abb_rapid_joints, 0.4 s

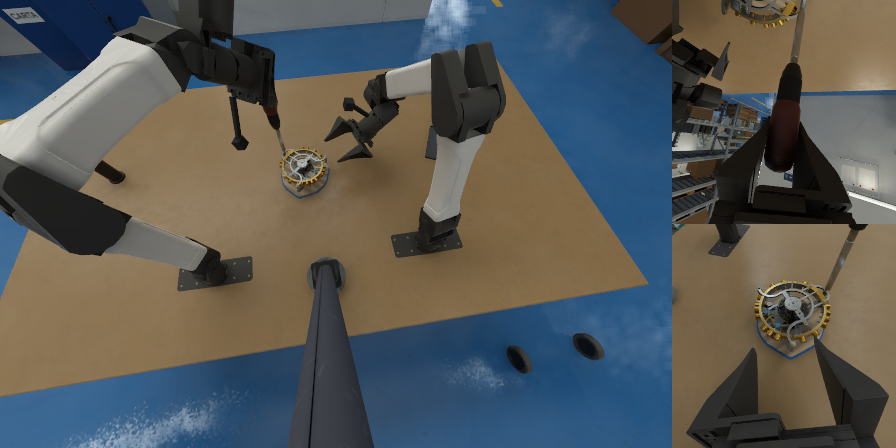R joints 12 23 106 55 37 73, 351 -74 99, -20 77 -61, 91 37 17, 75. L joints 33 -4 93 41 91 1, 397 79 239, 64 -41 -65, 53 85 0, 34. Camera -103 -9 621, 38 -6 -92, -15 -99 0
T_ROB_R: MoveAbsJ [11.9,23.0,105.6,54.5,37.3,73.4], vmax, fine, tool0;
T_ROB_R: g_MoveTo 74.6;
T_ROB_L: MoveAbsJ [33.4,-4.0,93.3,41.2,90.8,1.0], vmax, fine, tool0;
T_ROB_L: g_MoveTo 34.4;

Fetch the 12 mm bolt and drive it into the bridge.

T_ROB_R: g_MoveTo 74.5;
T_ROB_L: MoveAbsJ [33.4,-4.4,92.8,39.0,90.8,1.0], vmax, fine, tool0;
T_ROB_L: g_MoveTo 24.4;
